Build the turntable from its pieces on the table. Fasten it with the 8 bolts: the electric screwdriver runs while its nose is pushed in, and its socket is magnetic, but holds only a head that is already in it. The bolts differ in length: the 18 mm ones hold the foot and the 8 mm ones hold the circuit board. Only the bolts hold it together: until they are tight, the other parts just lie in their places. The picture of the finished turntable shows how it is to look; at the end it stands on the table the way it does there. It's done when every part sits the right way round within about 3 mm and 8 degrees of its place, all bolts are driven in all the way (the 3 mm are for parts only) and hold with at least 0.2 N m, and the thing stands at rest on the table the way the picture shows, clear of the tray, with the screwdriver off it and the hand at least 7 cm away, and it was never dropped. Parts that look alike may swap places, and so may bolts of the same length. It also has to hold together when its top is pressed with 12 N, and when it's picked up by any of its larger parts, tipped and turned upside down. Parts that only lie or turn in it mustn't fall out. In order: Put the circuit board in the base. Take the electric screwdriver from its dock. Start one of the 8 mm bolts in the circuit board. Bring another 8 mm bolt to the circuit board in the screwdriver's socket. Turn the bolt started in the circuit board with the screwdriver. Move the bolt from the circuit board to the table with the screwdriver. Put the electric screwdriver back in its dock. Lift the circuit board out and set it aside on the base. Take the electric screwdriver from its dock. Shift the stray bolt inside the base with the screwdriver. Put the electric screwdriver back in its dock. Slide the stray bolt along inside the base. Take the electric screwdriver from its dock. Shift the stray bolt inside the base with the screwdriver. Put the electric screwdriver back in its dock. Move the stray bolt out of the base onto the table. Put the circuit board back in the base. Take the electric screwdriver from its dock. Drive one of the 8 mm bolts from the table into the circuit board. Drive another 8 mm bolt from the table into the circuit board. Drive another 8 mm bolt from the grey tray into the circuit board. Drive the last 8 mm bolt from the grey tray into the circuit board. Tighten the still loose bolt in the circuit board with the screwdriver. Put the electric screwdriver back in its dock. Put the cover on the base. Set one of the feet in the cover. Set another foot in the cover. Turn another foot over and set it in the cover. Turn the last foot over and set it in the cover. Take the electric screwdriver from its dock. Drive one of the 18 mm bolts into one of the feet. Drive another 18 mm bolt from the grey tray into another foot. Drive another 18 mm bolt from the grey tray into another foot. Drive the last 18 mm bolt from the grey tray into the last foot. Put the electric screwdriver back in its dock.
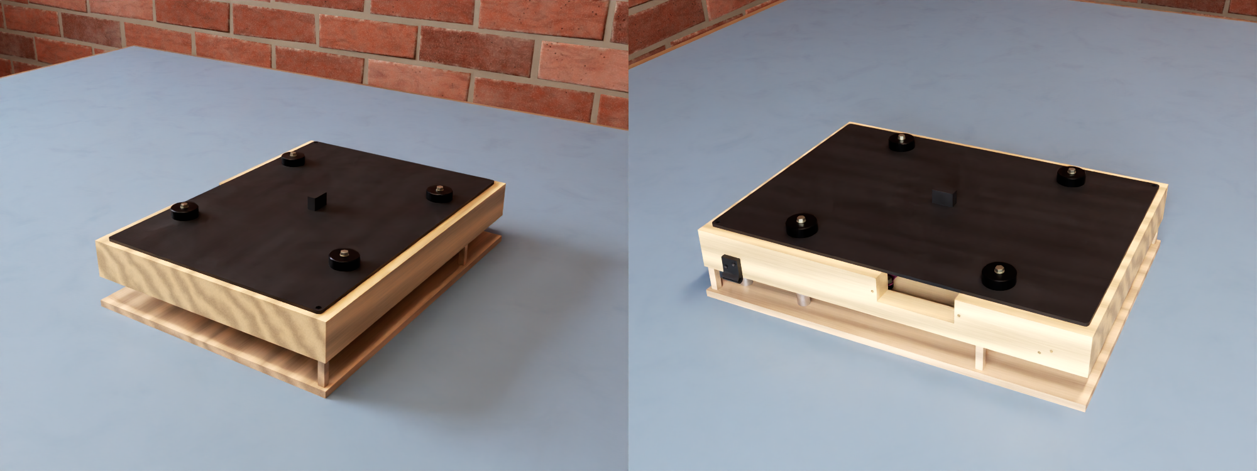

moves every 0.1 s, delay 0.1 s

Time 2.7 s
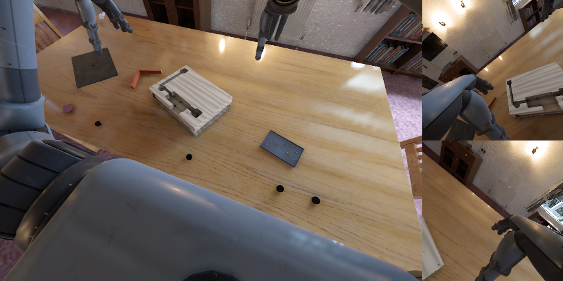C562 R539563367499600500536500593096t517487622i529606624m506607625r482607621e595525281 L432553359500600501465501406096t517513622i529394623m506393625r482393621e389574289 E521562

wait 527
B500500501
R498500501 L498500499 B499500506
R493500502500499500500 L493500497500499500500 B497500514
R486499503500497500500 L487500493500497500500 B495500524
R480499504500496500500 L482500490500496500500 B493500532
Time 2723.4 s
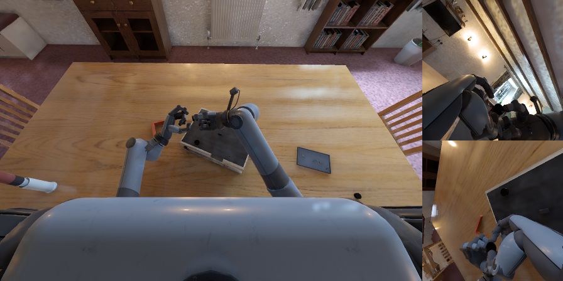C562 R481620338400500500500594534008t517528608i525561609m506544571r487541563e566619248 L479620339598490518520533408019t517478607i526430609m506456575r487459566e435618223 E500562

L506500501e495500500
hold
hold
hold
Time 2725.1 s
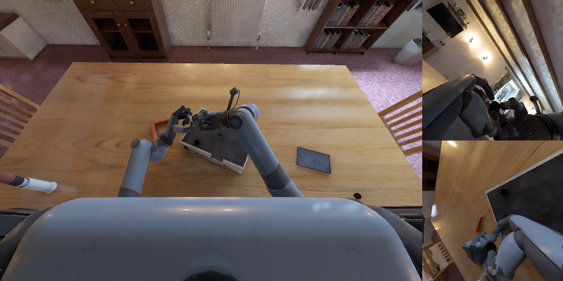C562 R481620338400500500500594534008t517528608i525561609m506544571r487541563e566619248 L481620339598489519521533408012t517473607i526435609m506456575r487459566e433618223 E500562

Li499505500
Lt500501500i500501500
Lt500498500m500500498r500500499
Lm500500497r500500498
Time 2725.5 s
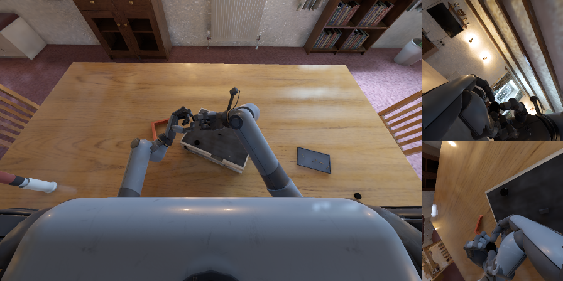C562 R481620338400500500500594534008t517528608i525561609m506544571r487541563e567619248 L481620339598489519521533408011t517475607i525439609m506456575r487459566e433618223 E500562

Lt500498500i500501500
Lm500500498r500500498
Li500502499
Lt500499499
Le496500501
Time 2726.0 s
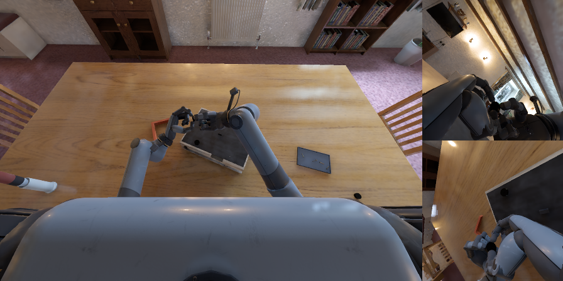C562 R481620338400500500500594534008t517528608i525561609m506544571r487541563e567619248 L481620339598489519521533408009t517473608i525439609m506456572r487459564e433618223 E500562

L500500500
L499500500m500500499e493499501
hold
hold
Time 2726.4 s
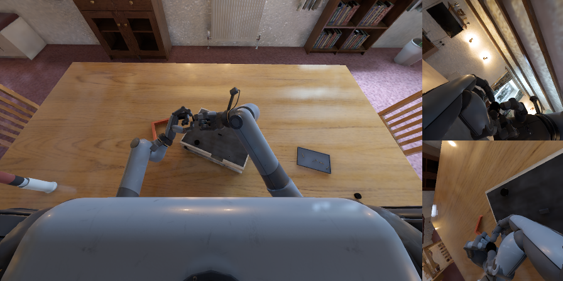C562 R481620338400500500500594534008t517528608i525561609m506544571r487541563e567619248 L481620339598489519521533408009t517473607i525439609m506456571r487459563e430617223 E500562

hold
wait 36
Ri500499500
Ri500499500
Rt500499500i500501500
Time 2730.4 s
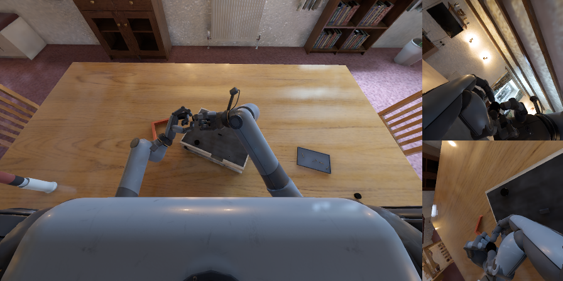C562 R481620338400500500500594534008t517528608i525561609m506544571r487541563e566619248 L481620339598489519521533408009t517473607i525439609m506456571r487459563e430617223 E500562

Rt500498500i500502500
Rt500497500i500503500
Rt500494501i501508500m500500501r500500501
Rt500496500m500500503r500500502
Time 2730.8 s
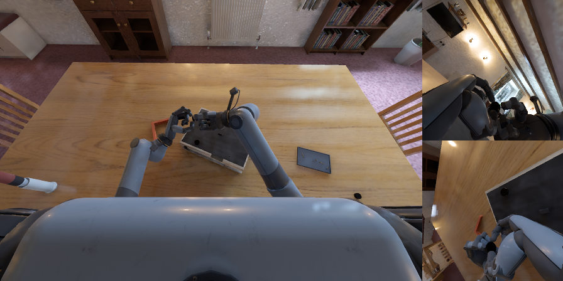C562 R481620338400500500500594534013t517525608i526565609m506544571r487541564e566619248 L480620339598489519521533408009t517473607i525439609m506456571r487459563e430617223 E500562

hold
Ri500502500r500500502
Rm500500501
Rm500500501
hold
R501500500
R503500500
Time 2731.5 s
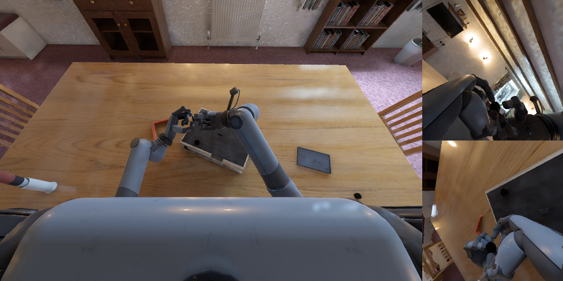C562 R481620338400500500500594534018t517522608i526570609m506544575r487541566e567619248 L481620339598489519521533408009t517473607i525439609m506456571r487459563e430617223 E500562

R508500500
R514499500
R521499500e514498496
R527500499
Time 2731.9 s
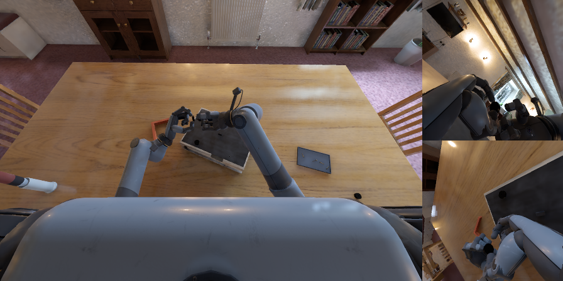C562 R486620338400500500500594534018t517522608i526570609m506544575r487541566e570618247 L481620339598489519521533408009t517473607i525439609m506456571r487459563e430617223 E500562

R527501499
R521501499
R512500500
R505500500
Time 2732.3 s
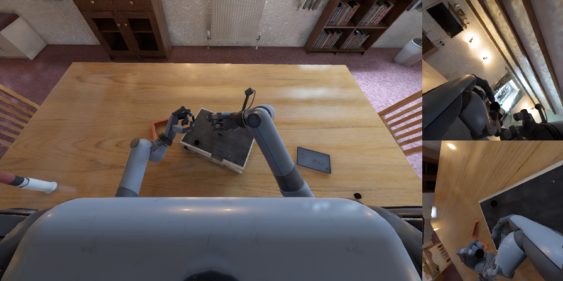C562 R495620338400500501500594534018t517522608i526570609m506544575r487541566e574618244 L480620339598489519521533408009t517473607i525439609m506456571r487459563e430617223 E500562

hold
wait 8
Lt501499500
hold
hold
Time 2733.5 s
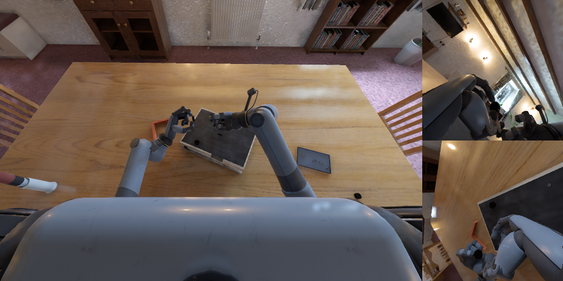C562 R497620338400500500500594534018t517522608i526570609m506544575r487541566e575617244 L481620339598489519521533408009t517473608i525439609m506456571r487459563e430617223 E500562

hold
Lt500499499
hold
hold
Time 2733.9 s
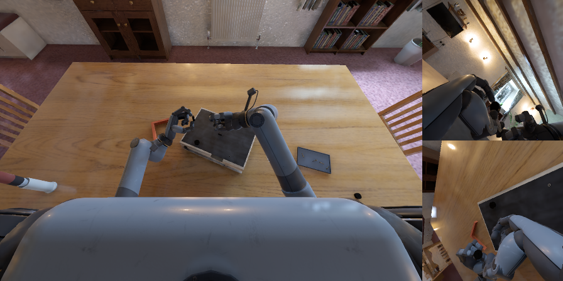C562 R497620338400500500500594534018t517522608i526570609m506544575r487541566e575617244 L481620339598489519521533408009t518473608i525439609m506456571r487459563e430617223 E500562

hold
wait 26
Rt500501500i500499500
R503500499500499499500t500502499i500498499m500500499 L502500498500501502500
R509500497500498498500m500500498r500500498 L505502496500503506500
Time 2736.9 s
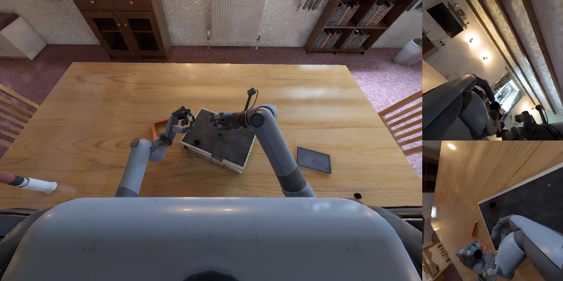C562 R497620337400500500500594534018t517523608i526570609m506544575r487541566e575617244 L481620339598489519521533408009t517473608i525439609m506456571r487459563e430617223 E500562

R520501493500497495500m500500497 L511503492499505513500
R531504488500495491500t500500501i500500501m500500501r500499501 L518504489498508520500
R538505485501493489500t500500501 L521506486499510526500i500501500
R542507483501492488500r500500502 L523507484500511529500
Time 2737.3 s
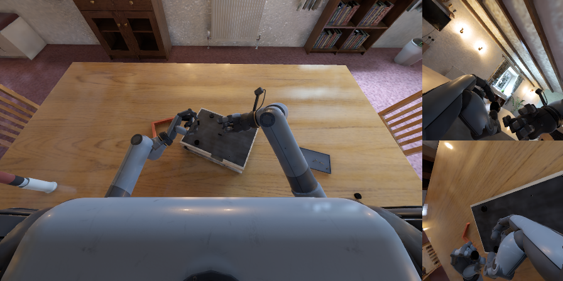C562 R510622332401513493509593535016t517524608i526568609m506544574r487540566e584614242 L488623334598519507500534406009t517472608i525439609m506456571r487459563e414612226 E500562

R539507485501493489500 L522507484500510527500e439466534
R534506487501494490500 L519505485501509524500i500502499
R532505488502494490500 L518503486503509523500
R537505484502493489500 L521504484504510525500
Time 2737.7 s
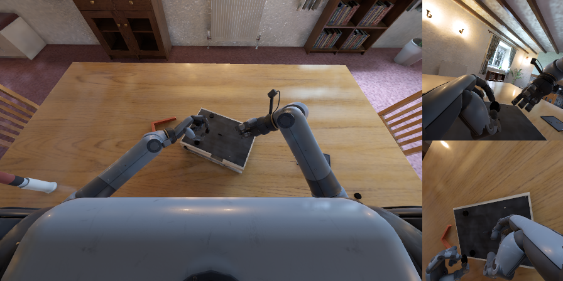C562 R526626326405529484521590538016t517524608i526568609m506544575r487540567e594610238 L497626327584554493473531409009t517472607i525439609m506456571r487459563e397603237 E500562

R543506481502492488500 L523506482505510528500
R544508480503492488500 L524507482507511529500t499499500
R542508482504492488500 L525508482508511529500
R541507482504492488500 L525509481509511529500
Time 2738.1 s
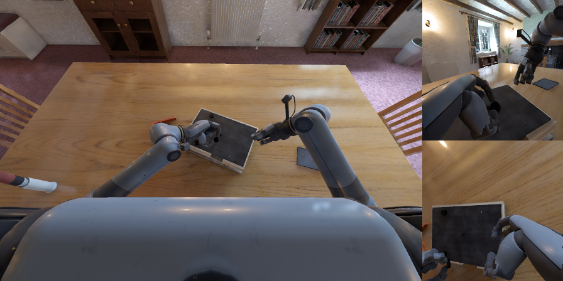C562 R545630317415546476532583546016t517524608i526568609m506544575r487540567e602602230 L507631318552585488447521418008t517472608i525439609m506456571r487459563e405609242 E500562

R541506482504492488500 L525509481511511528500
R542507481504493488500 L524509482511511526500
R541509481504493488500 L522508483510510523500t501499499
R541509482505492489500 L517505487508508517500i500502500
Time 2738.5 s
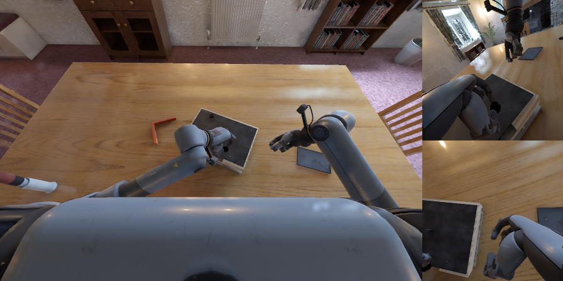C562 R564634309428563470541573555016t517524608i526568609m506544575r487540567e608594220 L517636310513599498428508431008t517472608i525440609m506456571r487459563e416613254 E500562

R541507482505492489500 L511502491506505510500
R541507482506493488500 L505502495503502505500
R499500500500500500500 L499500500500500500500t500499500i500501500
hold
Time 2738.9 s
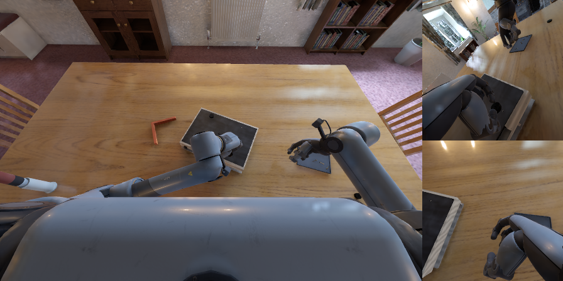C562 R576636304436571469543566562016t517524608i526568609m506544575r487540567e609589213 L519636309504600503425505434006t517471607i525441609m506456571r487459563e419613258 E500562

L499500502t500499500
R500500500 Lt500499500i500501500
Lt500498500
Li500502500
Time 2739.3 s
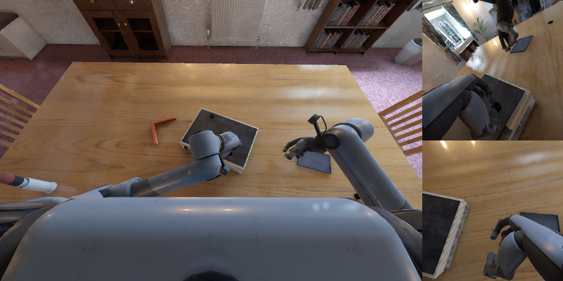C562 R574636304435569469543567560016t517524608i526568609m506544575r487540567e609590214 L519636308505600503425505434004t517470607i525443609m506456571r487459563e419613257 E500562

hold
R499500501 Lt500499500
Lt500499500i500501500
Lt500498500
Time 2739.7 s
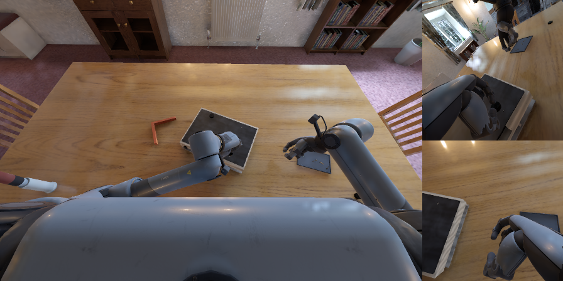C562 R574636304435569469543567560016t517524608i526568609m506544575r487540567e610590214 L519636308505600503425505434002t517468607i525444609m506456571r487459563e419613257 E500562

Li500501500
Li500501500
Lt500499500i500502500
Lt500499500
hold
Lt500498500i500501500
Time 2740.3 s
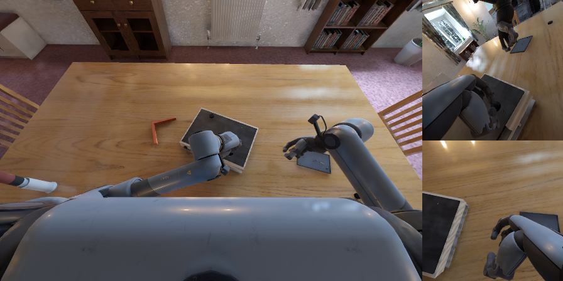C562 R574636304435569469543567560016t517524608i526568609m506544575r487540567e609590214 L519636308505600503425505434000t517466607i525446609m506456571r487459563e419613257 E500562

hold
Li500501500
Lt500499500i500501500
Lt500499500
Li500501500
Lt500498499
